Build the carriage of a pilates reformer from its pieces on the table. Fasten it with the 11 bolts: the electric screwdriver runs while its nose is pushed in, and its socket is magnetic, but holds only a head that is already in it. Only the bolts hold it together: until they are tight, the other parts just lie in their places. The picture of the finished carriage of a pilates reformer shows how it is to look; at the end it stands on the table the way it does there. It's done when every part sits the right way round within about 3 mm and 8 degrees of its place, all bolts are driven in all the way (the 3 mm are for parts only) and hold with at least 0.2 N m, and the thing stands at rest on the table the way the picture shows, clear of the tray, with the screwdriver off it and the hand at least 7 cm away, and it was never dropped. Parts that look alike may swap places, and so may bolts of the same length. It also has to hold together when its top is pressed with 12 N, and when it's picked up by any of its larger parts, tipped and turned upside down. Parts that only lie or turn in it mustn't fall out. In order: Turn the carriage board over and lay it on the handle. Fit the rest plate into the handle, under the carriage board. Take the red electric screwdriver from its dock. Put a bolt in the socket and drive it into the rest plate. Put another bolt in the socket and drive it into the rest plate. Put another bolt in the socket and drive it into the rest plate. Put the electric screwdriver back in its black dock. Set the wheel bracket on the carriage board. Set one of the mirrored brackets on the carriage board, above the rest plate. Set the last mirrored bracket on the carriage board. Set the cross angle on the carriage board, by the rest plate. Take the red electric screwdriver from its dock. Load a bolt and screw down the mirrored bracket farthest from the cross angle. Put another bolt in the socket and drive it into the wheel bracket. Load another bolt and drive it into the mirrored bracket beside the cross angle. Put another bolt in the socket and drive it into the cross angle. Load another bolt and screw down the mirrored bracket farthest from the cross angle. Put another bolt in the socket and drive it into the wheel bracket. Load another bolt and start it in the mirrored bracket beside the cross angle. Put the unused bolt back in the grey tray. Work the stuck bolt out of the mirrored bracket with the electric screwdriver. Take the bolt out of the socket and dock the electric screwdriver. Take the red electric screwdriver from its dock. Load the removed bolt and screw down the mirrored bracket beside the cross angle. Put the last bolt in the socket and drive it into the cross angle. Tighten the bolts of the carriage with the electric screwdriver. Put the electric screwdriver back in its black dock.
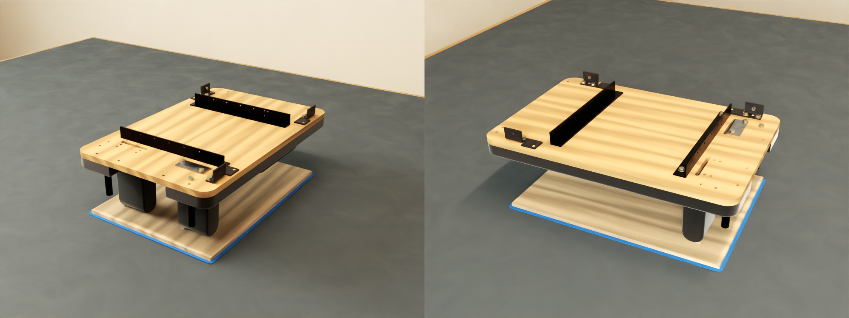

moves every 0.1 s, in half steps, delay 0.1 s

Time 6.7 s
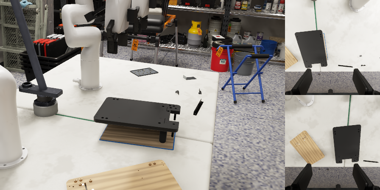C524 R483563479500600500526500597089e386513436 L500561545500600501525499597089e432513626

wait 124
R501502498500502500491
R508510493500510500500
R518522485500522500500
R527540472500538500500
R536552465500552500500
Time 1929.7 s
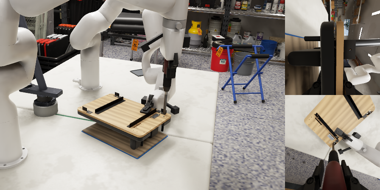C524 R526585493501600510500490600041e425518449 L508632500461501408499400499024e490538587

R491502504502614508500
R495502501503616511500
R498500499503616511500
R500498500504614509500
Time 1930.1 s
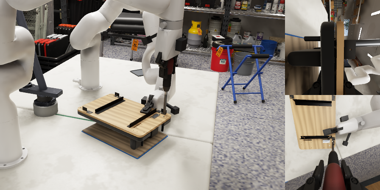C524 R525585493503600509575492566041e423516451 L508632500461501408499400499024e490538587

R501498498503614511500
R500500500505616512500
R501502498503618511500
R500500500503616511500
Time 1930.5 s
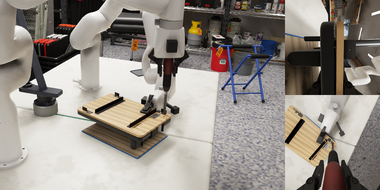C524 R525585492503600509599498488041e422516452 L508632500461501408499400499024e490538587

R499500502503616511500
R501500498503616511500
R499500502503614511500
R499500502503616511500
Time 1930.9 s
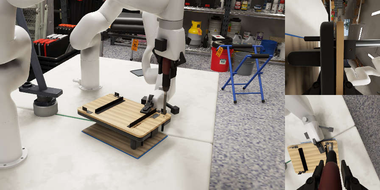C524 R524585492502600509556506418041e422516453 L508632500461502408499400499025e490538587

R500500500503616511500
R500500500503614511500
R500500500503616511500
R500498500503616511500
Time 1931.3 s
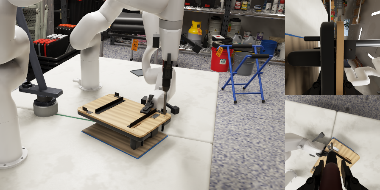C524 R524585492502600509474510404041e421516454 L508632500461501408500400499025e490538587

R501500498505614512500
R502500501503614511500
R500500500503614511500
R499500502503614511500
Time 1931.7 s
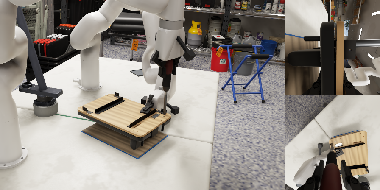C524 R524585493502599510410506456041e421516455 L508632500461501408499400499025e490538587

R501500498503616511500
R502500501503614511500
R502500501503614511500
R504500500499614513500
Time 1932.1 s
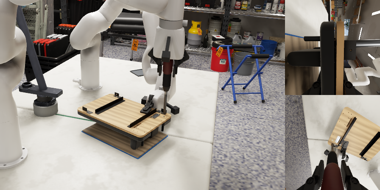C524 R525585493503599510408499538041e421516456 L508632500461502408499400499024e490538587

R506500506498610515460
R504500505497574510500
hold
R502500501499504502500
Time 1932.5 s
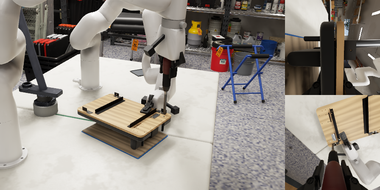C524 R526585494501600508440494580034e424517457 L508632500461501408500400499024e490538587

hold
hold
hold
hold
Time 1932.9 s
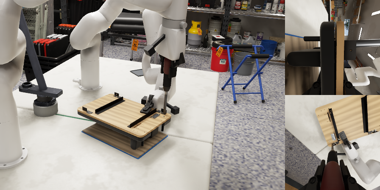C524 R526585494500600508440493580034e424517457 L508632500461502408499400499024e490538587

R499502497497498501500
R502502497499482502500
R504502498500460500500
R507502499500450500500
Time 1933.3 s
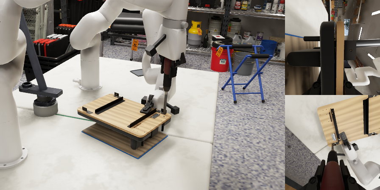C524 R526585494499600509430493571033e425518457 L508632500461501408500400499024e490538587

R509500500499446502500
R510502499499446502500e527514493
R510502499499448502500
R508500502499448502500
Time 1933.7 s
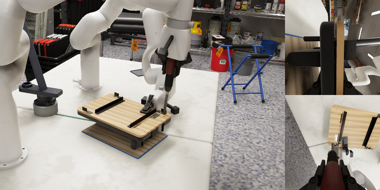C524 R528584495494599508406492534033e430520456 L508632500461501408499400499024e490538587

R508500502499448502500
R508500502497450501500
R506500506498446499500
R506500506498446499500
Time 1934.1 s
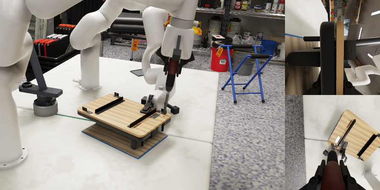C524 R529584496491599505401491496033e434522456 L508632500461501408499400499024e490538587

R505500503498448499500
R504500505497448498500
R502500508498448499500
R503498506498448499500
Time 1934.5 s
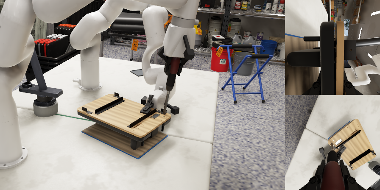C524 R529584496490599502407491463033e437524457 L508632500461501408499400499024e490538587

R501498507498448499500
R498498508498448499500
R500498509498446499500
R498498508500446500500
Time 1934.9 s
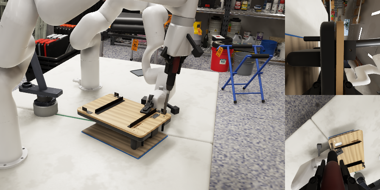C524 R529584498490599498428491431033e438525457 L508632500461501408499400499024e490538587

R499498506498450499500
R500498504498466499500
hold
R500498500
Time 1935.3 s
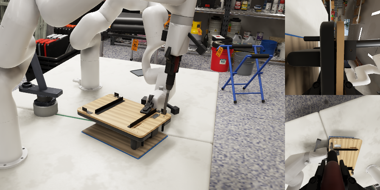C524 R529584499490599495448491415033e439526457 L508632500461501408499400499024e490538587

hold
hold
hold
R501502498
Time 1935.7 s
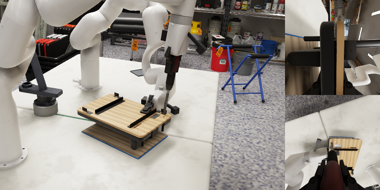C524 R528584499490599495447491415033e438525457 L508632500461501408499400499025e490538587

R501500498
R501500498
hold
hold
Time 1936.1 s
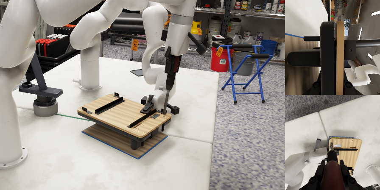C524 R528584499490599495447491415033e438525457 L508632500461501408499400499025e490538587

hold
hold
hold
hold
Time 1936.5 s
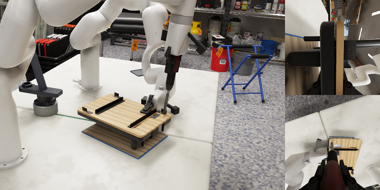C524 R529584499491599495447491416033e438525457 L508632500461502408499400498024e490538587

R500502500
hold
R500502500
hold
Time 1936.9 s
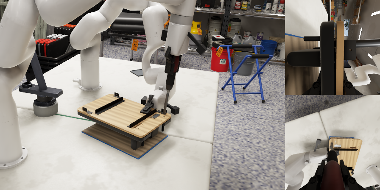C524 R528584499491599495447491415033e438525457 L508632500461501408499400499024e490538587

hold
hold
hold
hold
